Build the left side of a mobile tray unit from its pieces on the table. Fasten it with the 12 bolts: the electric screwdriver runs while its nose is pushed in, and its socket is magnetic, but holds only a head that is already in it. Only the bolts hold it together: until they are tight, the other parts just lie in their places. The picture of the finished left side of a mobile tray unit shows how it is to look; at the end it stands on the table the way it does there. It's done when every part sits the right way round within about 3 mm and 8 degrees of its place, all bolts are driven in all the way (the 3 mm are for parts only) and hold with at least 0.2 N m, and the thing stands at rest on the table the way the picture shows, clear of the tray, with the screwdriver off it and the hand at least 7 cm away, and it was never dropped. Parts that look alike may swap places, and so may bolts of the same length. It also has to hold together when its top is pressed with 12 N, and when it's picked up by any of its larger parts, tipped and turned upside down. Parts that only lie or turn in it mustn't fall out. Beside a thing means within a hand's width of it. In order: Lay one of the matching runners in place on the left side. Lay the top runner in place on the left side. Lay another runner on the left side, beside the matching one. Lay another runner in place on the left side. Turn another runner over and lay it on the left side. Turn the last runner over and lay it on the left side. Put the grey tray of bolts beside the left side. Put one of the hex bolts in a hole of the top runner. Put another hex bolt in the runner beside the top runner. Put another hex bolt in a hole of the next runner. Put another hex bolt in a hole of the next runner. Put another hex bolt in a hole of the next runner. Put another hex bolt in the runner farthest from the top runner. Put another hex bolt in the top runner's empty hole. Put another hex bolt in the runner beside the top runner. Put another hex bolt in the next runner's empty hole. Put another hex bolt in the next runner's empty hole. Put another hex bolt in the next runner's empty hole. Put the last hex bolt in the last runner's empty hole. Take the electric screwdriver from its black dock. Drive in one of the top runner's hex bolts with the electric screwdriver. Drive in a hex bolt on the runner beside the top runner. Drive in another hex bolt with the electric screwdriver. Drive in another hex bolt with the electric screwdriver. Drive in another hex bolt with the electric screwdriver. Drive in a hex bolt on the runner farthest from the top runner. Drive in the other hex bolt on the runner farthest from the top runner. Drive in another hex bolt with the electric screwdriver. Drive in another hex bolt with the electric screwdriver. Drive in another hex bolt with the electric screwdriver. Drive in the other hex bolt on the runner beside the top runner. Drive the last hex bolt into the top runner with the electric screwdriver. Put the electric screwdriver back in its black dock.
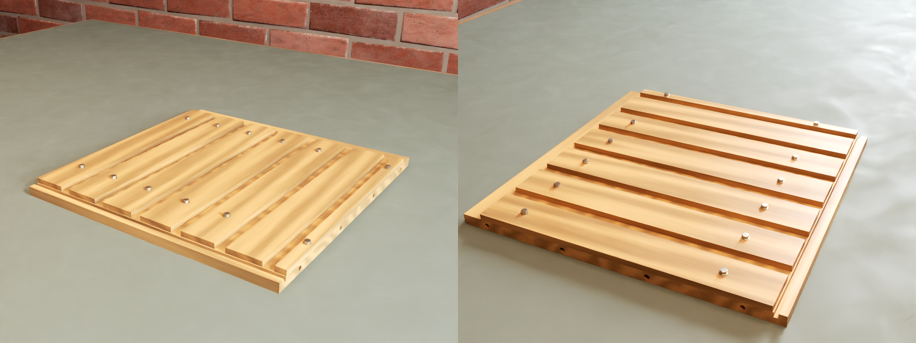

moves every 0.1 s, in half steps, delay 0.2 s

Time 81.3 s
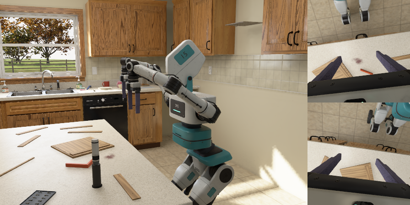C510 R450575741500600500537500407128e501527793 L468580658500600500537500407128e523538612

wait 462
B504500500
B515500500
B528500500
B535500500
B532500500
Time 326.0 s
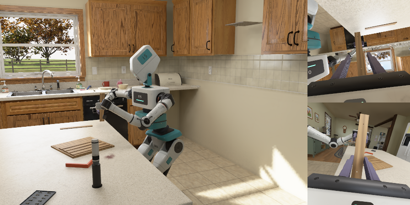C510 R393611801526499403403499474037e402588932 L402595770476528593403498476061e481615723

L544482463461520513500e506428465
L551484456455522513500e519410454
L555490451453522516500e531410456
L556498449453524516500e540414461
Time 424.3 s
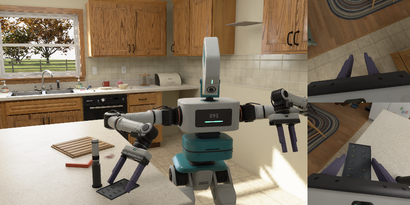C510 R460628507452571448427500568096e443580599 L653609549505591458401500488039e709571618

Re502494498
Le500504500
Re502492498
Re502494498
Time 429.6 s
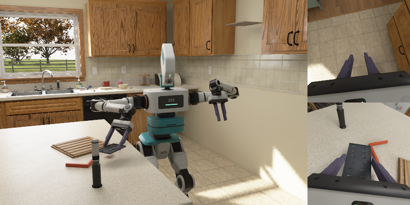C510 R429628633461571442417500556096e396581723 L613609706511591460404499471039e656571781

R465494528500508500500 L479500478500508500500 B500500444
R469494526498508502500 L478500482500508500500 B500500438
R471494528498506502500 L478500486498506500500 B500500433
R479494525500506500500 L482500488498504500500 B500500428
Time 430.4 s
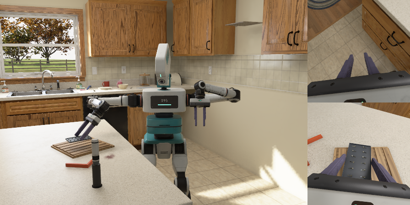C510 R367629692439572467452500588096e380584789 L564609672492591459402500519039e635569720

L498500500e500494502 B500500422
R502492498e500502496 B500500425
R505492491 L506498501 B500500428
R507496487500498502500 L512500501500498500500 B500500432
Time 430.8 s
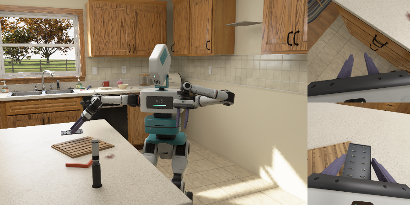C510 R347628734432571483476500597096e385584823 L532609665482591462410500544039e614569694

R508492481498496502500 L516498500500496502500 B500500437
R507494477500496500500 L520500502500496502500 B500500444
R506494469500496502500 L522500499500496500500 B500500451
R506494463500494502500 L526500497500494500500 B500500458
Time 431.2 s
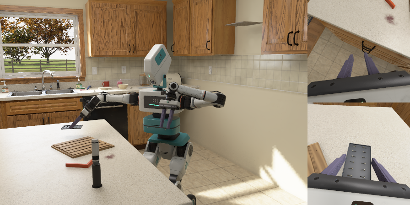C510 R340629767430571496495500600096e392584846 L509609664474591466420499560039e597570678

R505494459500492502500 L530500497500494500500 B500500466
R507492457500492502500e485484472 L532500496500494500500 B500500475
R507492453500494502500 L534500496500492500500 B500500484
R506494451500492502500 L536502496500492500500
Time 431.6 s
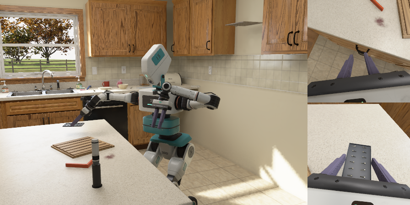C510 R339629781430571502502500600096e396582854 L500609665472591469425500566039e589570672

R506496451500492500500 L534502496500492500500
R506492461498494502500 L528498497500494500500
R503492477498496502500 L518498498500496500500
Re500492496
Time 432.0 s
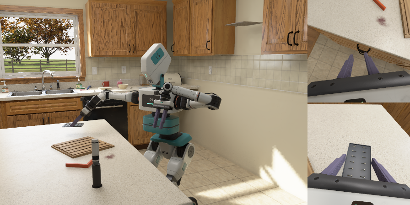C510 R339629773430571499498499600096e393581848 L505609665473591467422500563039e594571674

R502494498
hold
R504494498 L504500500
hold
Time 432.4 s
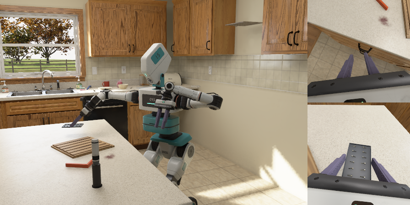C510 R339628771430571498497500600096e393580848 L506609665474591467421500562039e594571674

R502494500 L502500500
R502494500
hold
R502496500
R502502498
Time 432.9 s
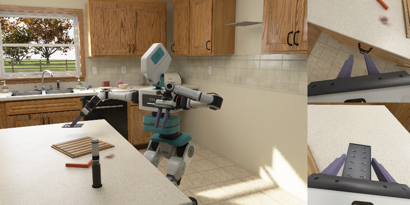C510 R340628771430571498497500600096e393580847 L506609664474591467421500562039e595571674

R502510496
R502516496
R500520496
R500524496
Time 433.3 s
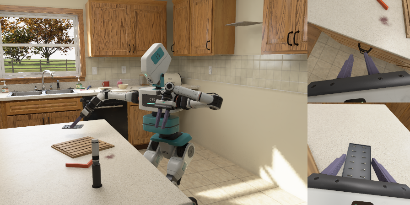C510 R340632770430571498497500600096e392580847 L506609664474591467422500562039e595571674

R502528496
R502530496
R502528496
R502526498
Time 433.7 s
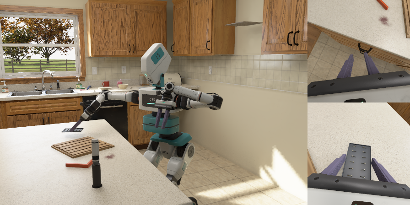C510 R339639769430571498497500600096e392581845 L506609664474591467422500562039e595571674

R502520500
R502516502
R502510500
R502506500
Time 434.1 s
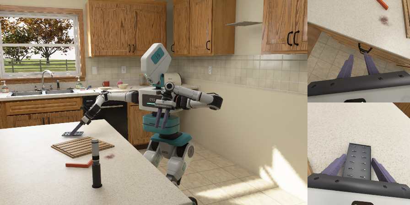C510 R339645769430571498497500600096e391583844 L506609664474591467422500562039e595571674

R502502500
R502500500
hold
R502498500
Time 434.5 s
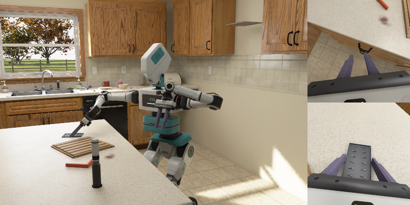C510 R339647769429571498497500600096e391583844 L506609664474591467422500562039e595571674

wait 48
R502502500500500500514
hold
hold
hold
R500502502
hold
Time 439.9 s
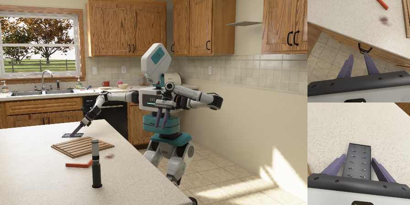C510 R339647769429571498497500600110e391583843 L506609664474591467422500562039e595571674

R498498502
R498488502
R500476500498504496500
R502466500495512493500
R504468502490526485493
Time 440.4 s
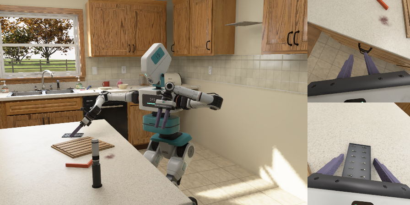C510 R339646769430571498498500600110e391583844 L506609664474591467422500562039e595571674

R508480501481542478500
R512492501477552473460e490484469
R514498500474558469460
R514500500474560467460
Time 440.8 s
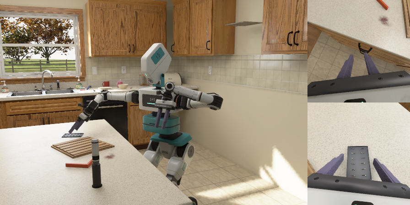C510 R341640769440580506523510597110e389580839 L506609664474591467422500562039e595571674

R514502498474560467500
R514500496472560467500
R515498494472560469500
R515498492474560469460
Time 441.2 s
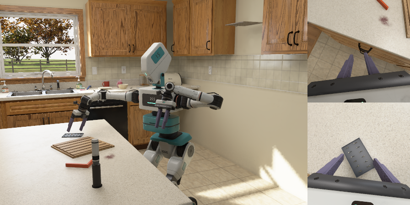C510 R344640769467594510567516573110e388579834 L506609664474591467421500562039e595571674

R513498492474558469460
R511502493476552471460
R509510495481542478460
R505516495486526486475
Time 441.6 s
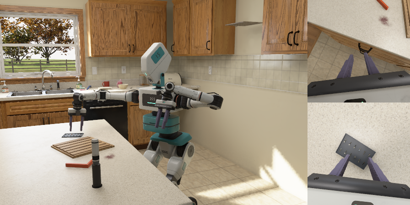C510 R347639767493600499595507532047e388580833 L506609664474591467422500562039e595571674

R502514498493512493500
R500510500
hold
R500502500
